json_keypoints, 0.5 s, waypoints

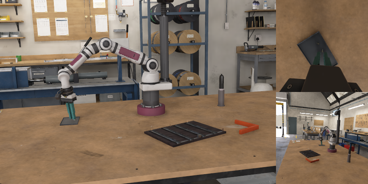R 62 -468 27, -13 11 -99, 64 77 0, 11. Camera 1698 -378 447, -97 17 -18, 18 98 -3
{"arm": {"points": [77.7, -481.4, 145.5, 52.2, -480.3, 27.2, 72.3, -456.2, 27.3]}}

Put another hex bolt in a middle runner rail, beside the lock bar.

{"arm": {"points": [77.2, -479.6, 134.7, 51.9, -478.4, 16.4, 71.8, -454.4, 16.5]}}
